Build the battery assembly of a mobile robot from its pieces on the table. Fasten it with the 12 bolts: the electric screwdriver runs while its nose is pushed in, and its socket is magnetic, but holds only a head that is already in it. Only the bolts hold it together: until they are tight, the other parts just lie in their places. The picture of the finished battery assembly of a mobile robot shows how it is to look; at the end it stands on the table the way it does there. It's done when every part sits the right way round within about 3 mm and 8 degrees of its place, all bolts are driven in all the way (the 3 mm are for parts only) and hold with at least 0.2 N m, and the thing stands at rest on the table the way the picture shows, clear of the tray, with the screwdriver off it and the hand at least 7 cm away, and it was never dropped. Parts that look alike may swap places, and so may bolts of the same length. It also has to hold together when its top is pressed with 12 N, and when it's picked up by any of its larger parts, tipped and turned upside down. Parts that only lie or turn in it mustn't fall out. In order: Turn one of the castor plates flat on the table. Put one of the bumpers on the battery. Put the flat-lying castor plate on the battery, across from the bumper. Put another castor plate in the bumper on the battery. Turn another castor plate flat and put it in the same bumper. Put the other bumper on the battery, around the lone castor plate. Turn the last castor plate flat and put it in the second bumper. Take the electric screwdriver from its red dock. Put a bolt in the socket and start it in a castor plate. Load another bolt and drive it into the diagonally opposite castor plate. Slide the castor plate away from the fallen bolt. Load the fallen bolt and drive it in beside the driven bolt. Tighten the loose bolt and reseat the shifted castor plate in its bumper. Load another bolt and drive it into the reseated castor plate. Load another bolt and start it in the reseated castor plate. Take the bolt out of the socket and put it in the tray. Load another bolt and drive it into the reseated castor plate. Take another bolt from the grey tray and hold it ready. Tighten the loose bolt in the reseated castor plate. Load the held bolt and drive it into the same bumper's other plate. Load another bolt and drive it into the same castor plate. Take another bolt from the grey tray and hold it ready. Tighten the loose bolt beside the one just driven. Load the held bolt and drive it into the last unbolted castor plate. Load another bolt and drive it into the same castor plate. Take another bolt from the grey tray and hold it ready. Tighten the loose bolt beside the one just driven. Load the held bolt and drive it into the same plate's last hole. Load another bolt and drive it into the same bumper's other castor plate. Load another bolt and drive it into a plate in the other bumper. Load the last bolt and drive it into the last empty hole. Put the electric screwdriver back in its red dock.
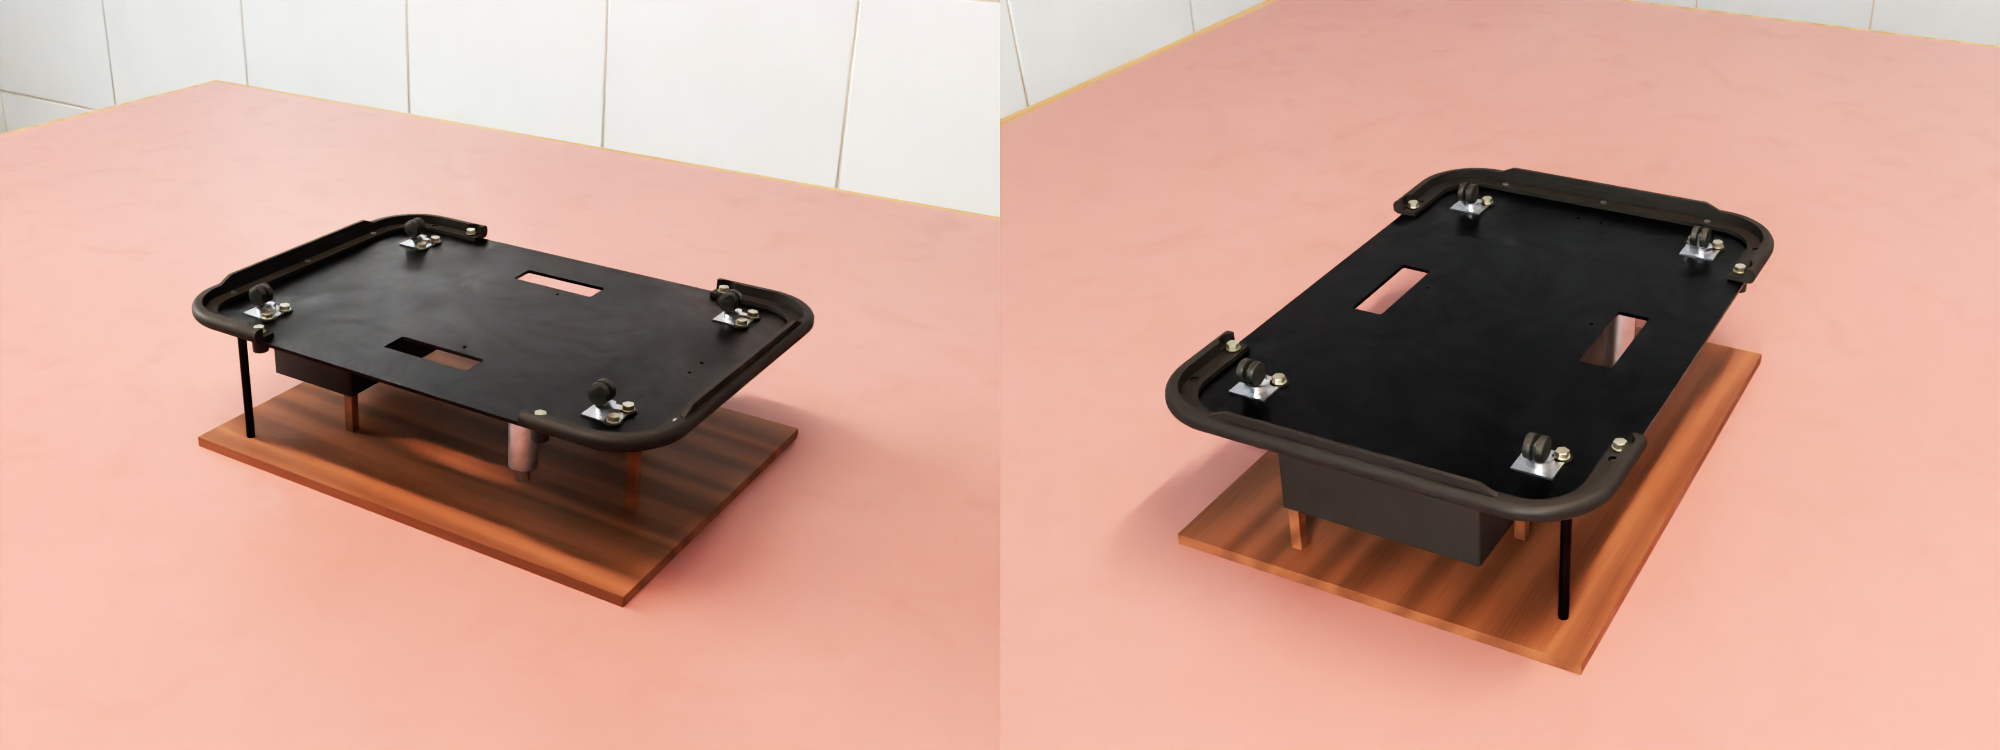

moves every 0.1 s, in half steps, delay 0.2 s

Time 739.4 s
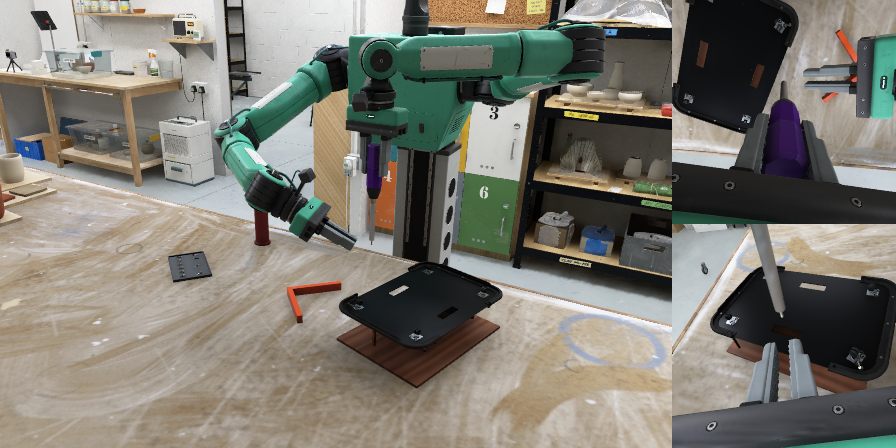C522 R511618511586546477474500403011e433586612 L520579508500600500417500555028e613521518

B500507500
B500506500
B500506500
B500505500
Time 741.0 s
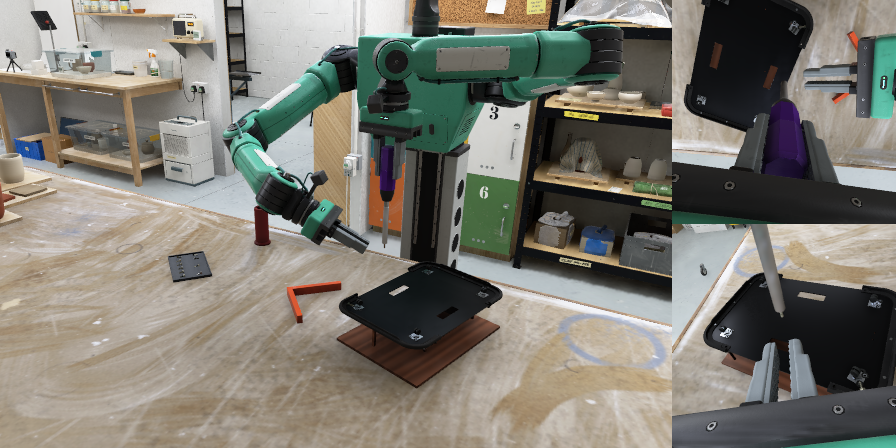C522 R517618508586546477474500403011e440586609 L526579505500600500417500555028e619521515

B500507500
B500509500
B500509500
B500510500
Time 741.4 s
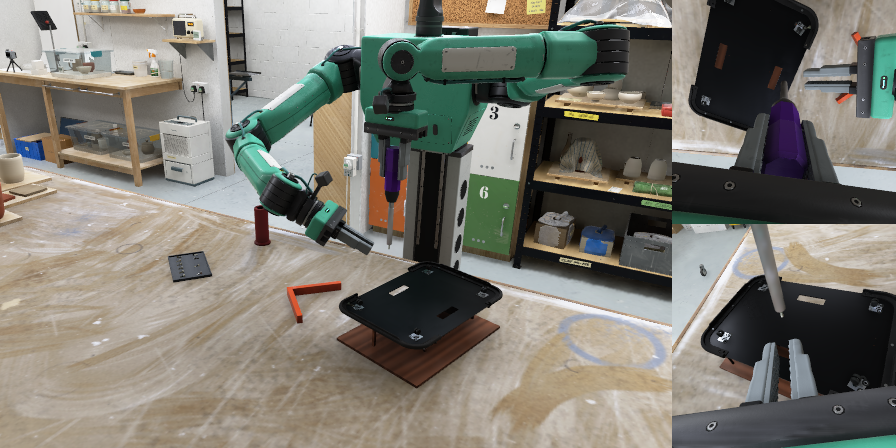C522 R519618506586546477474500403011e442586607 L528579504500600500417500555028e621521513

B500510500
B500510499
B500510500
B500511500
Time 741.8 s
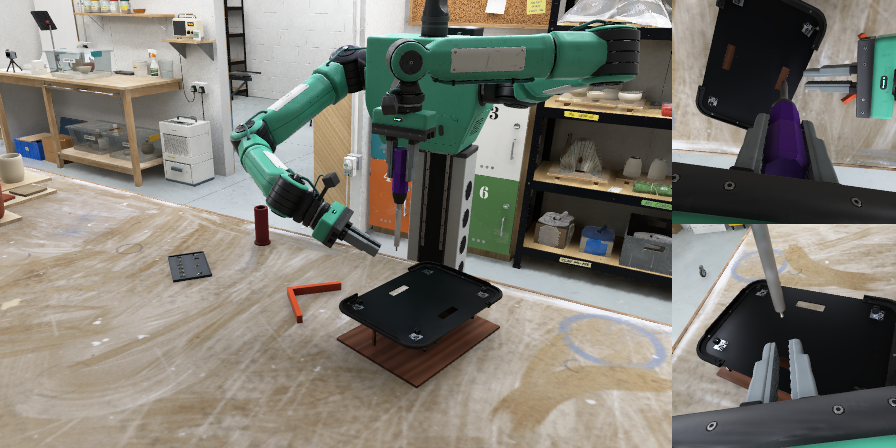C522 R523618504586546477474500403011e446586605 L532579501500600500417500555028e625521511

B500511500
B500511500
B500510500
B500510500
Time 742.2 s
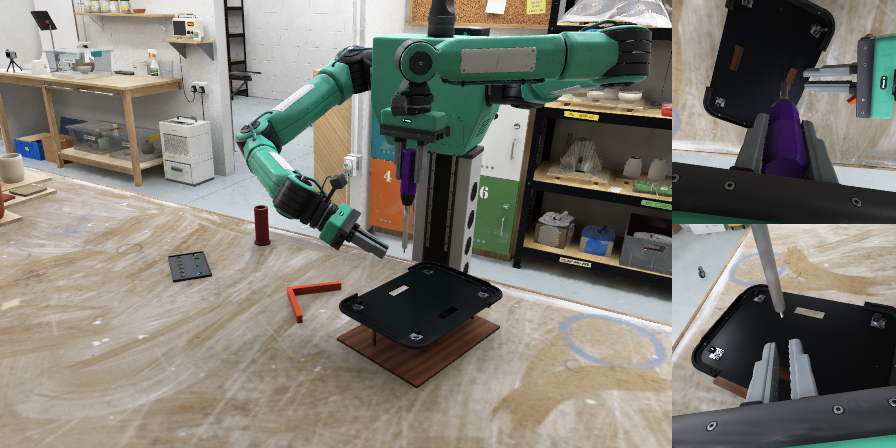C522 R527618502586546477474500403011e450586603 L536579499500600500417500556028e629521509

B500509500
B500508500
B500508500
B500508500
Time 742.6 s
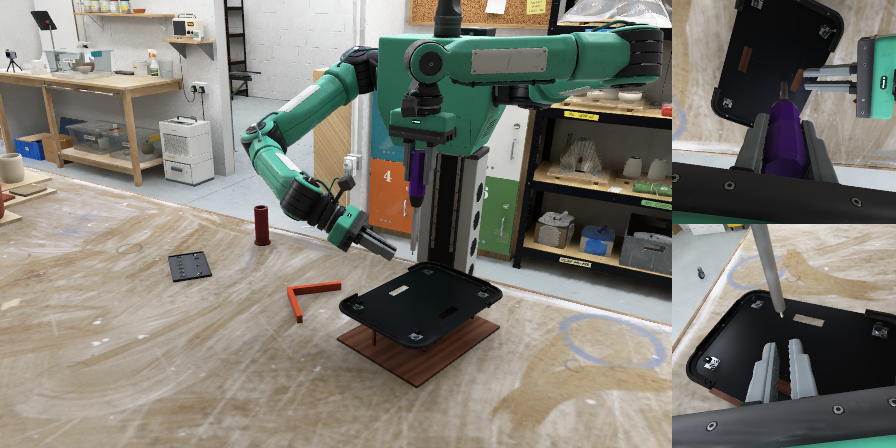C522 R531618500586546477474500403011e453586601 L540579497500600500417500556028e633521507

B500506500
B500505500
B500504500
B500503499
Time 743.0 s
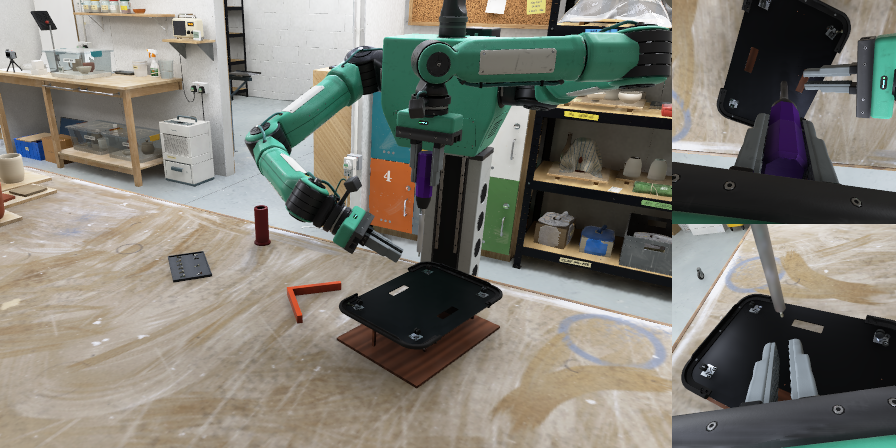C522 R533618498586546477474500403011e456586599 L543579495500600500417500555028e635521505

B500502500
hold
hold
hold
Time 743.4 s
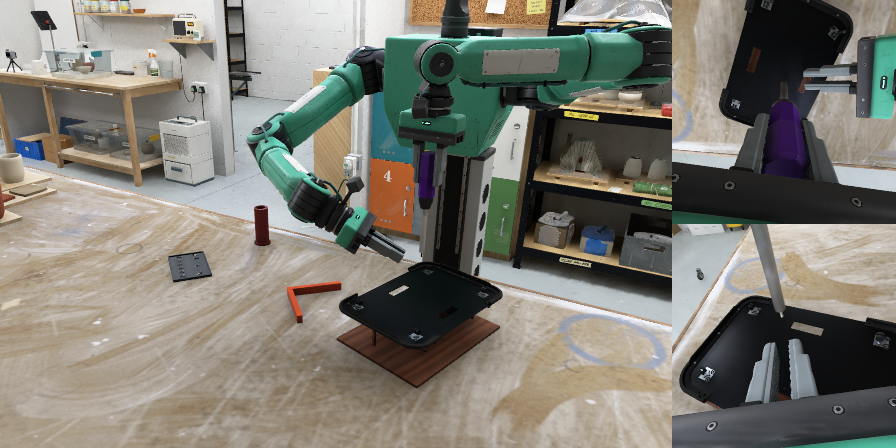C522 R534618497586546477474500403011e457586599 L544579495500600500417500556028e636521504

hold
hold
hold
hold
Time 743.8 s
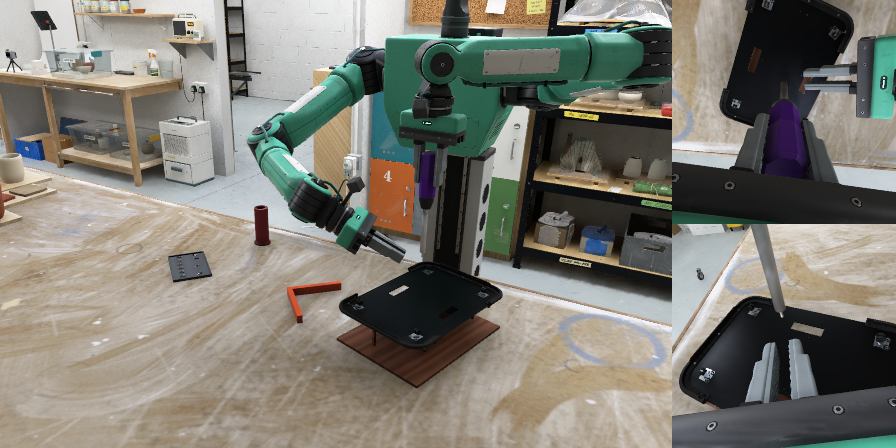C522 R535618497586546477474500403011e457586598 L544579495500600500417500556028e637521504

hold
hold
hold
hold
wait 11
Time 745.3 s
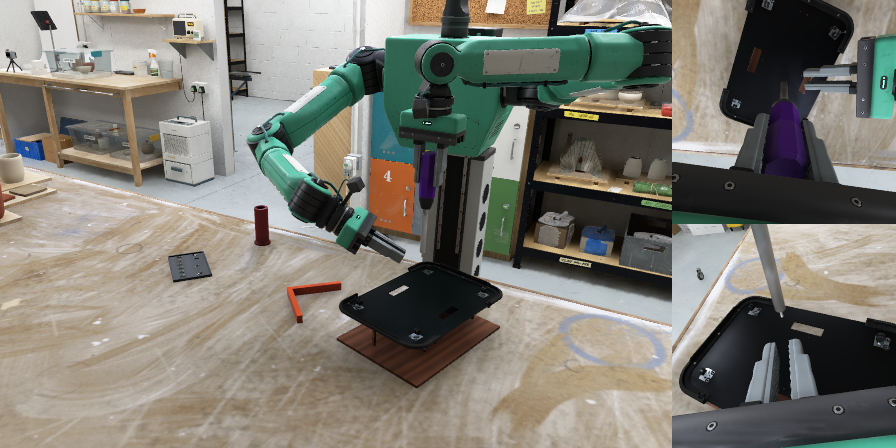C522 R534618497586546477474500403011e457586598 L544579495500600500417500556028e637521504

hold
hold
hold
hold
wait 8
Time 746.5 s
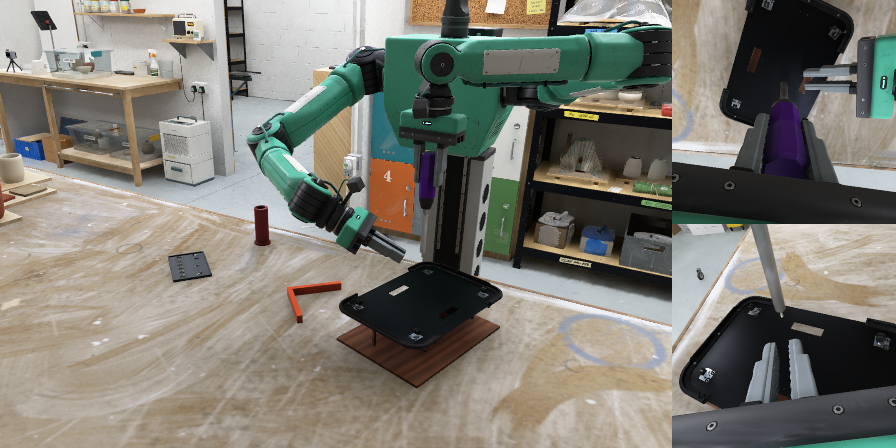C522 R534618497586546477474500403011e457586598 L544579495500600500417500556028e637521504

hold
hold
hold
hold
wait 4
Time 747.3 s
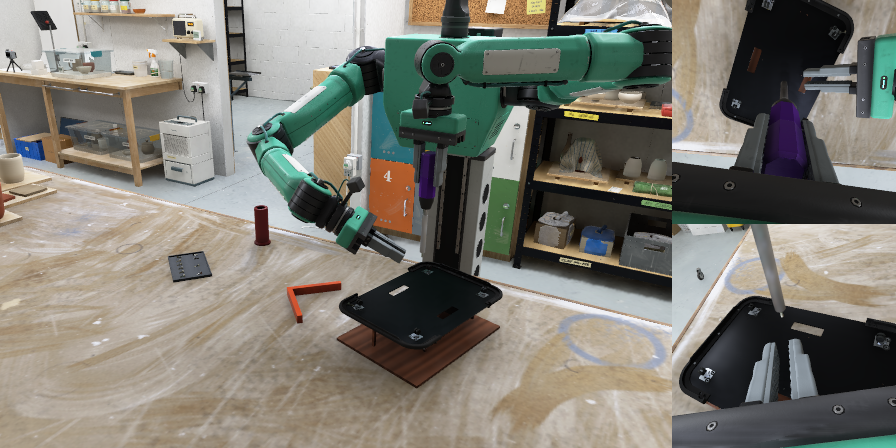C522 R534618497586546477474500403011e457586598 L544579495500600500417500556028e637521504

hold
hold
hold
hold
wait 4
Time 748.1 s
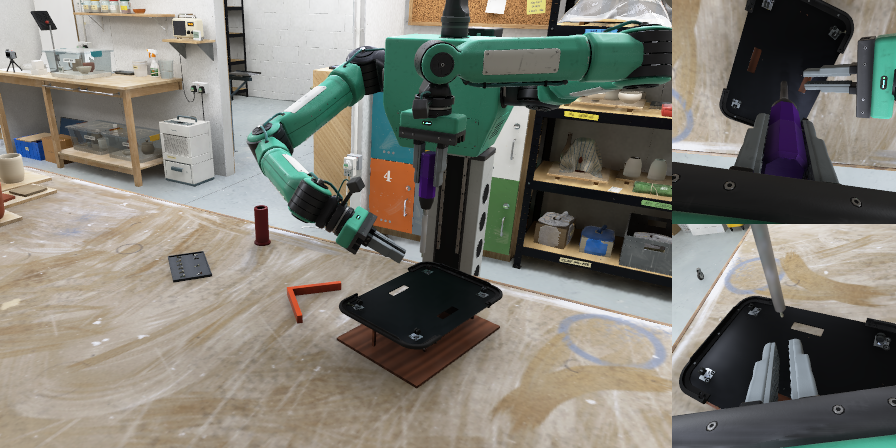C522 R534618497586546477474500403011e457586598 L544579495500600500417500556028e637521504

hold
hold
hold
hold
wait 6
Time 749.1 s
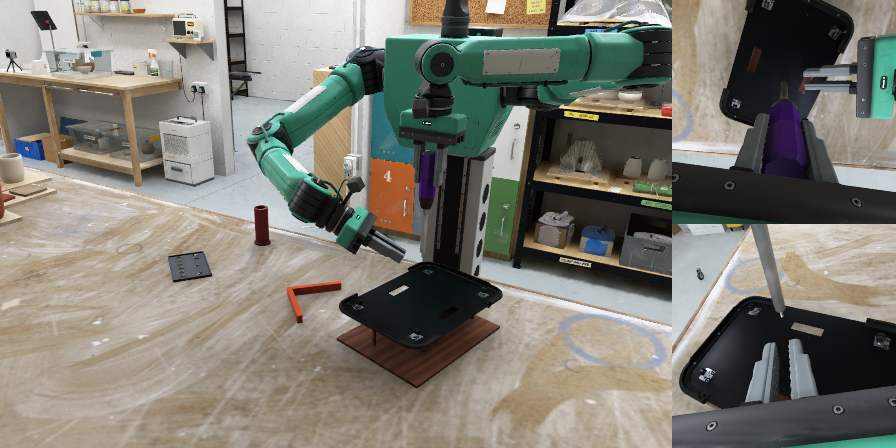C522 R534618497586546477474500403011e457586598 L544579495500600500417500556028e637521504

hold
hold
hold
hold
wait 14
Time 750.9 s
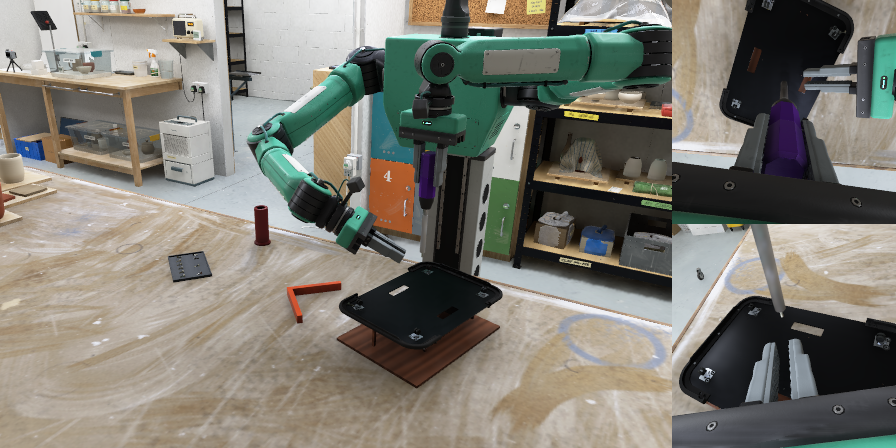C522 R534618497586546477474500403011e457586598 L544579495500600500417500556028e637521504

hold
hold
hold
hold
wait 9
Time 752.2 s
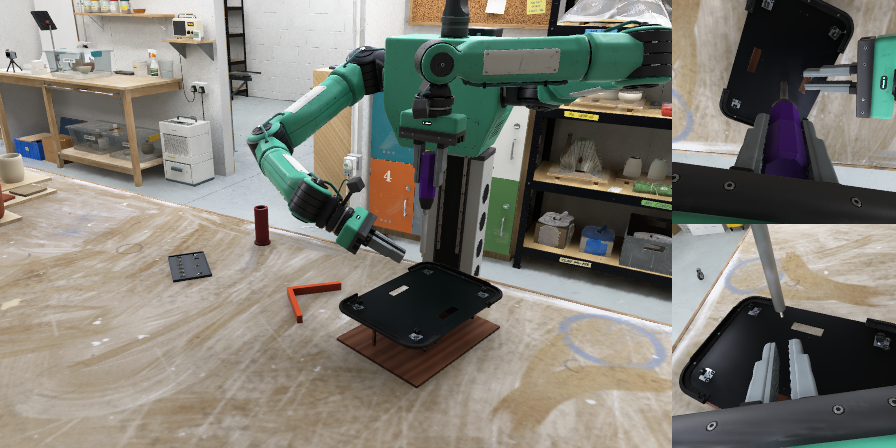C522 R534618497586546477474500403011e457586598 L544579495500600500417500556028e637521504

hold
hold
hold
hold
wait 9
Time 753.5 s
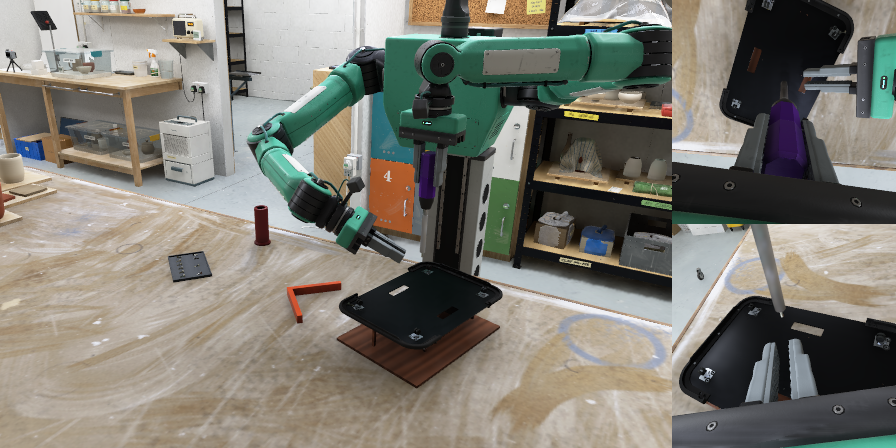C522 R534618497586546477474500403011e457586598 L544579495500600500417500556028e637521504

hold
R499496502500502500500 L502494504
R499496502500506503515 L503492502
R497494498502514507500 L511494506
R492494494506522509500 L523502509
R489494492508530513500 L539512511
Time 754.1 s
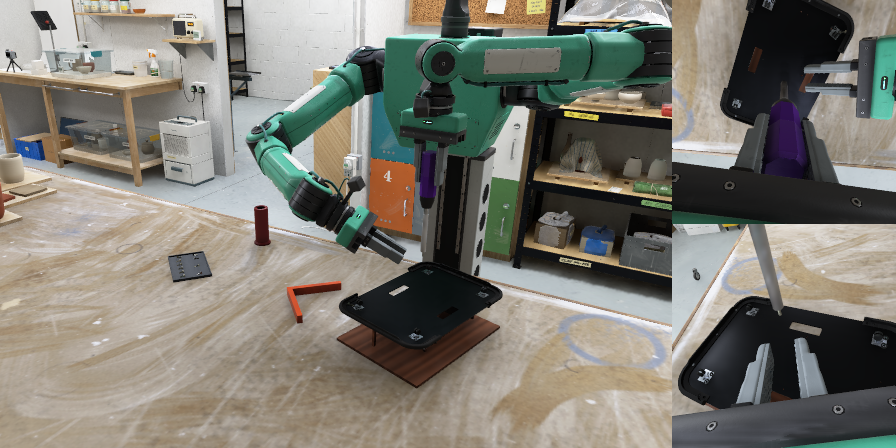C522 R534618497585547474471501404026e457586599 L544578495500600500417500556028e637521505

R487492490510538517500 L554522515
R484488488511546518500 L567534517
R481488489513550520500 L580544517
R478488489514550518500 L578548515
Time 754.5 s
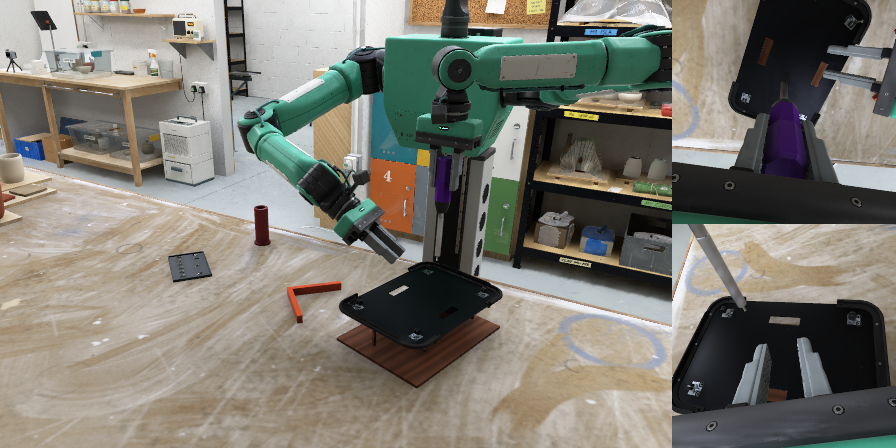C522 R532617494571557458448502415026e451577600 L553582497500600499417500556028e645523505

R477488491515550516500 L568544516501500498500
R476490492519552514500 L555540516
R473492493522554514500 L544534515
R470494493523556512500 L532526511
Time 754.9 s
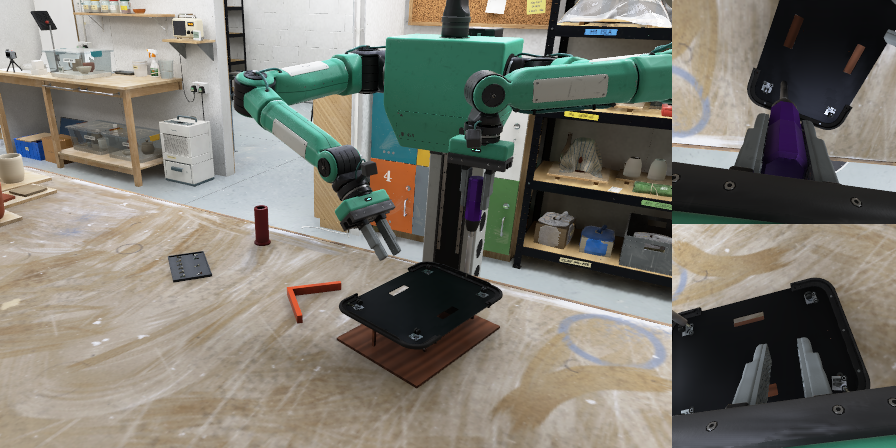C522 R527615492544570444420501440026e449553596 L569593500500600500417500556028e660529507

R473498493523554509500 L515516506e510504503
R475504494525554506500 L505506504
R476506495526556505500
R480510500526556502500
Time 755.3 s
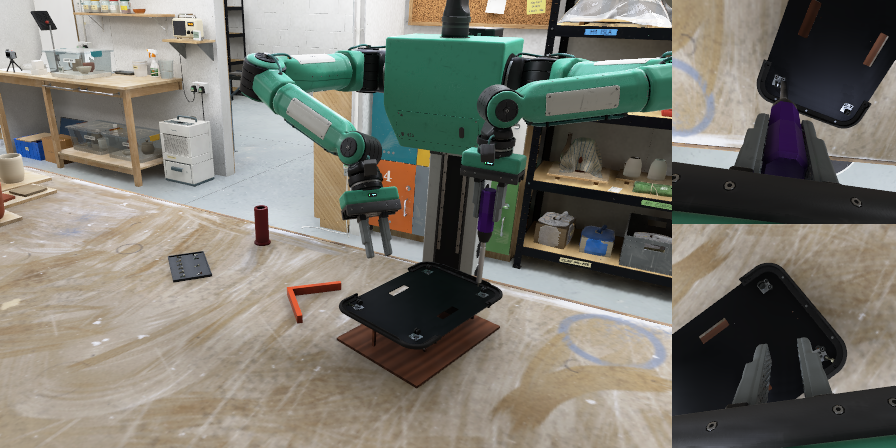C522 R521615489515583445403502476026e455542589 L575599501500600500417500556028e667532509

R485512504526554499500
R488516503525554496500
R489518504525554493500
R491520506524554491500
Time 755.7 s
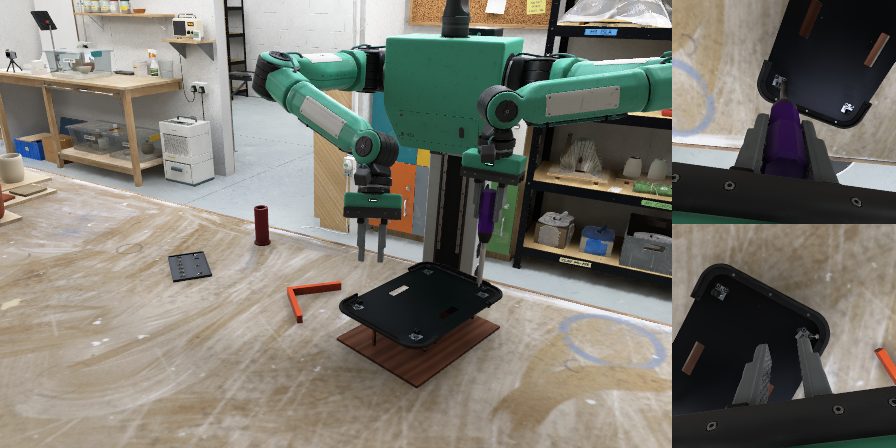C522 R517617489495592461402502518026e464541582 L575599501500600500417500556028e667532509

R492520504523554489500
R492520504521552488500
R492520504518550486500
R493520502516546485500
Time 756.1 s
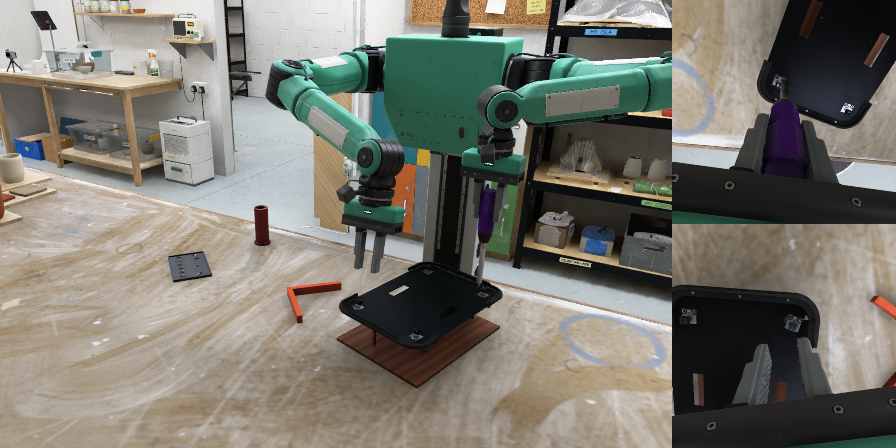C522 R516622489490598482417502556026e473545577 L575599501500600500417500556028e667532509

R496520502514540488500
R498516503510532490500
R498514503508524493500
R496510502505516494500
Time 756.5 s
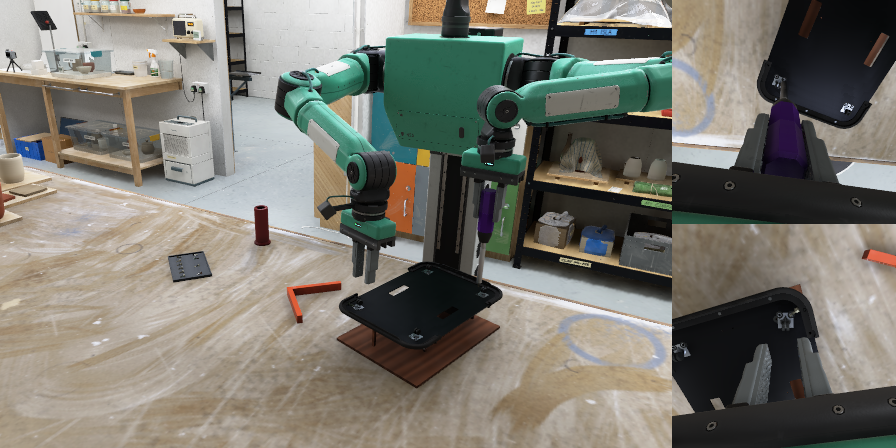C522 R515627489497600497440501580026e478551574 L575599501500600500417500556028e667532509

R499508502502508497500
R499504502
R500502503
hold
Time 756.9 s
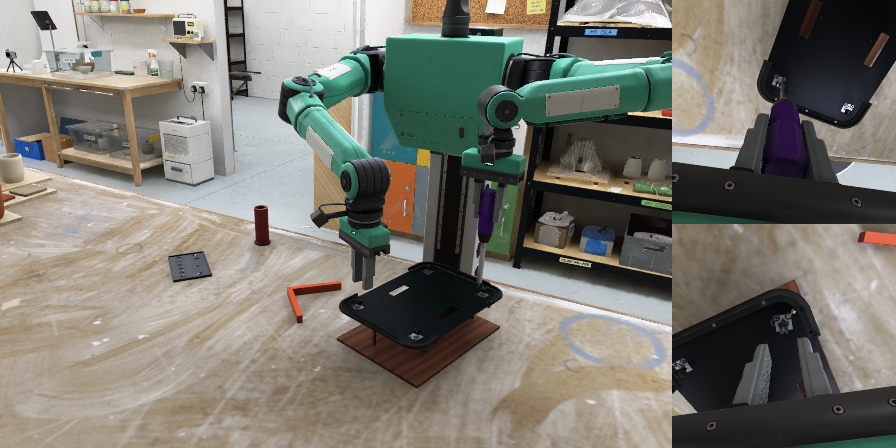C522 R514630488500600500449500586026e480554573 L575599501500600500417500556028e667532509

hold
R498496503
hold
hold
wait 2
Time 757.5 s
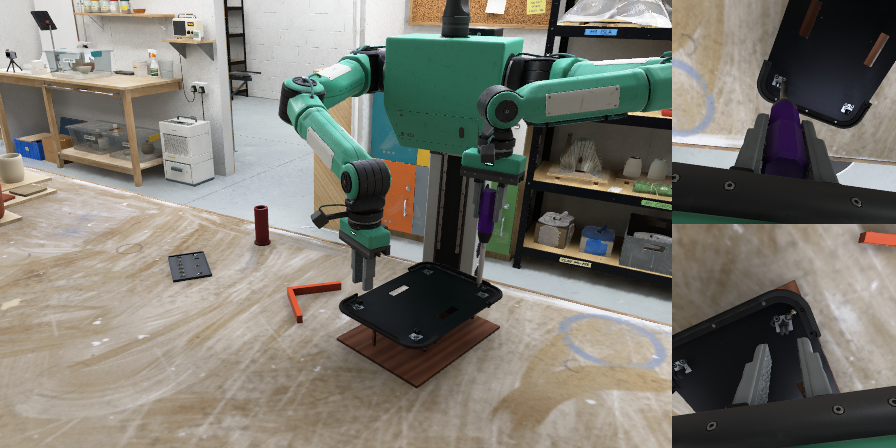C522 R514630488500600500449500586026e480554573 L575599501500600500417500556028e667532509

hold
hold
hold
hold
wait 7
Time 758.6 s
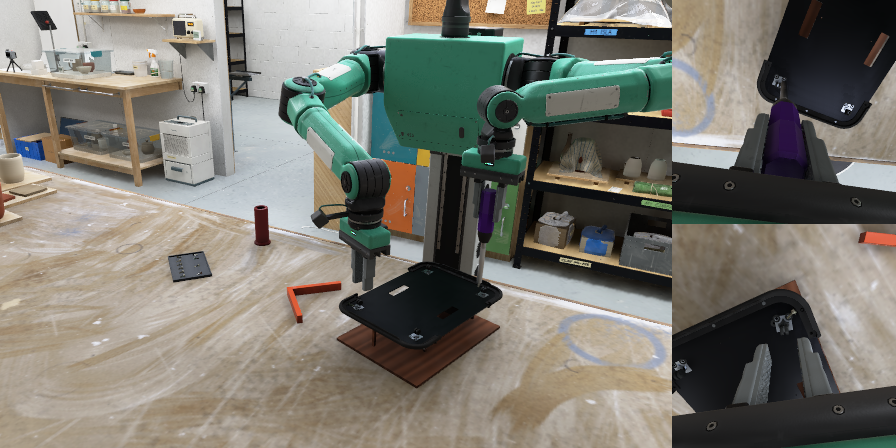C522 R514630488500600500449500586026e480554573 L575599501500600500417500556028e667532509

hold
hold
hold
hold
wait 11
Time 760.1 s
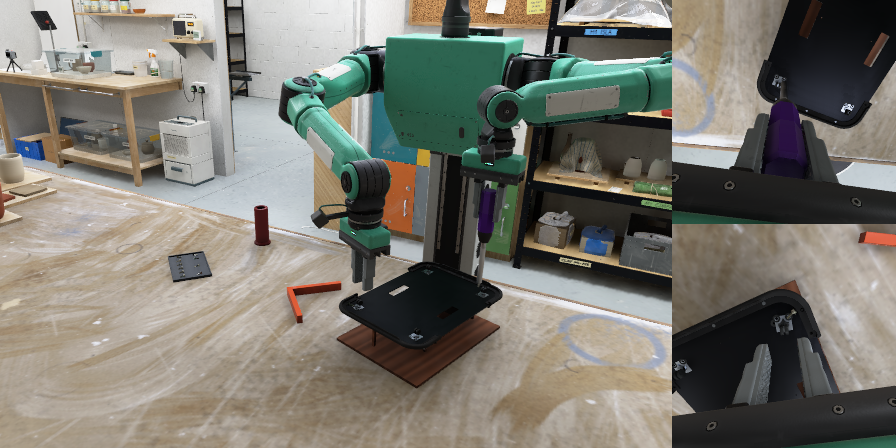C522 R514630488500600500449500586026e480554573 L575599501500600500417500556028e667532509

hold
hold
hold
hold
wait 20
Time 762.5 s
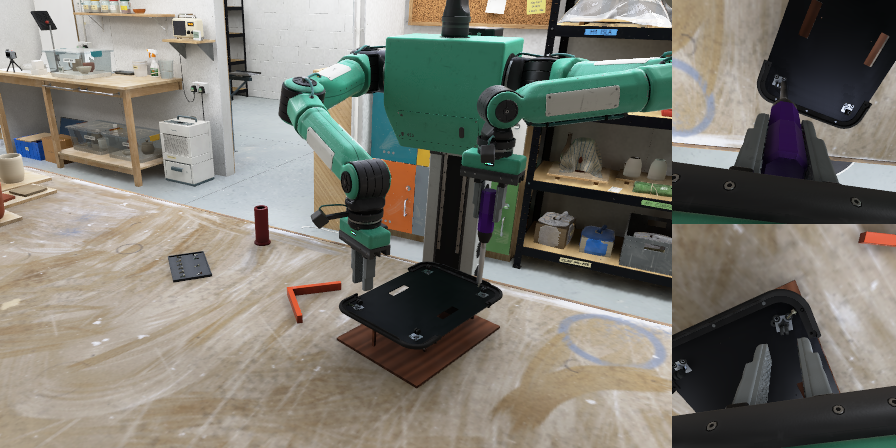C522 R514630488500600500449500586026e480554573 L575599501500600500417500556028e667532509

hold
hold
hold
hold
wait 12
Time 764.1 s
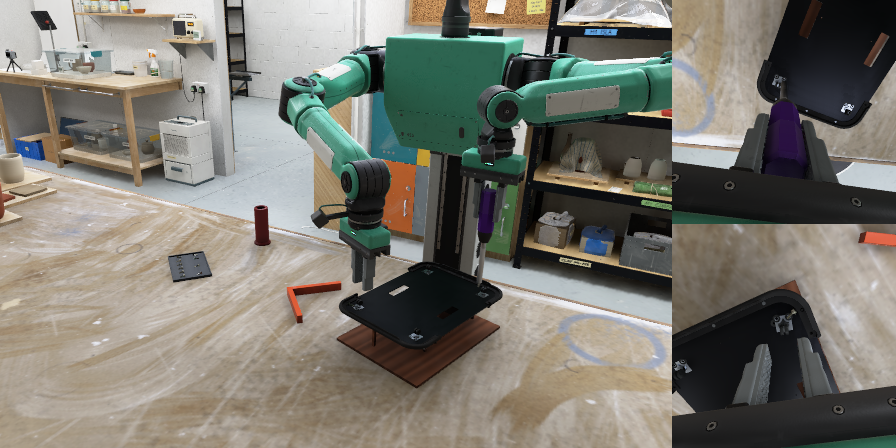C522 R514630488500600500449500586026e480554573 L575599501500600500417500556028e667532509

hold
hold
hold
hold
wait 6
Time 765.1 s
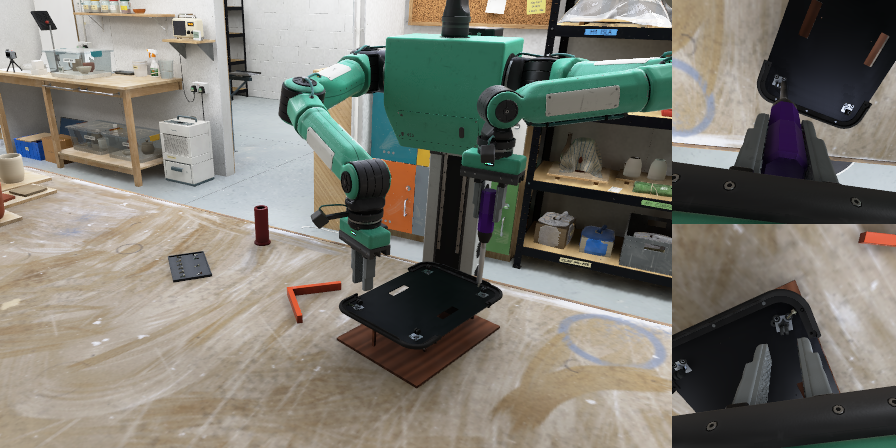C522 R514630488500600500449500586026e480554573 L575599501500600500417500556028e667532509

hold
hold
hold
hold
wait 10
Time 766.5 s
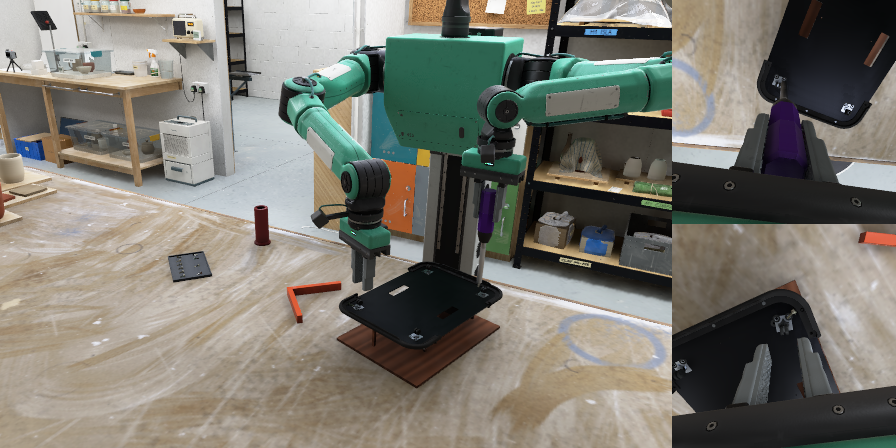C522 R514630488500600500449500586026e480554573 L575599501500600500417500556028e667532509

hold
hold
hold
hold
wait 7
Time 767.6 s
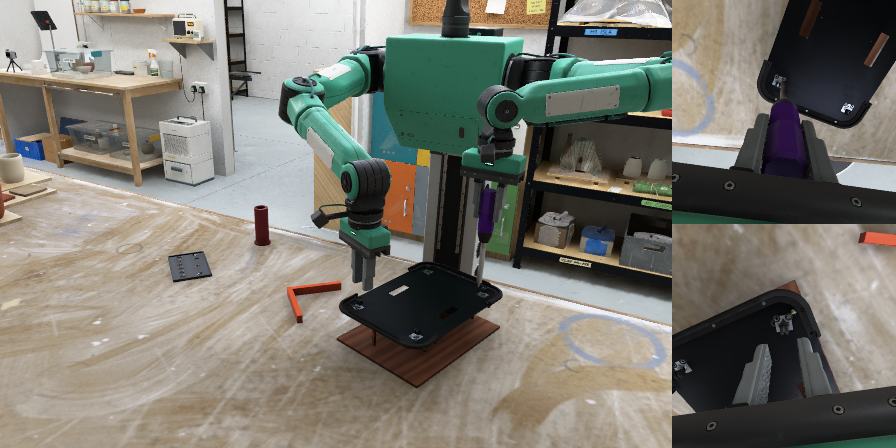C522 R514630488500600500449500586026e480554573 L575599501500600500417500556028e667532509

hold
hold
hold
hold
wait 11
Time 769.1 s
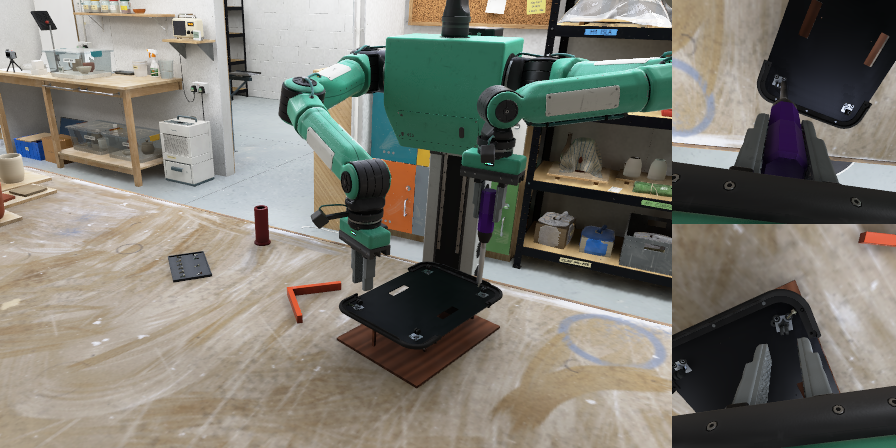C522 R514630488500600500449500586026e480554573 L575599501500600500417500556028e667532509

hold
hold
hold
hold
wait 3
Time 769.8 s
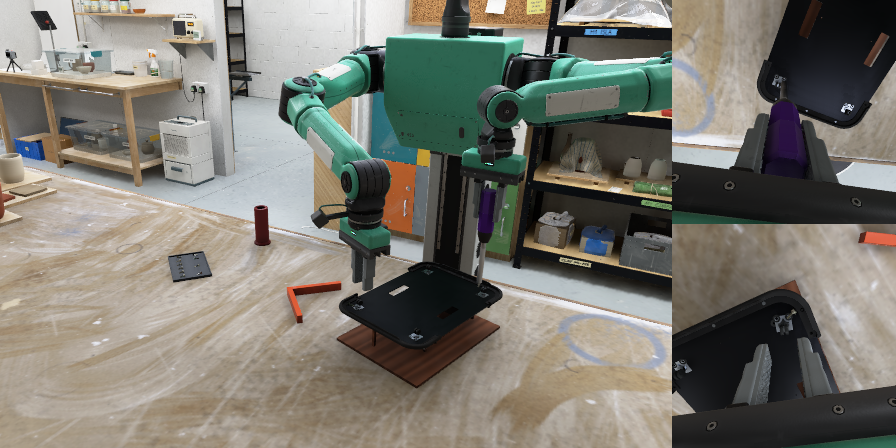C522 R514630488500600500449500586026e480554573 L575599501500600500417500556028e667532509

hold
hold
hold
hold
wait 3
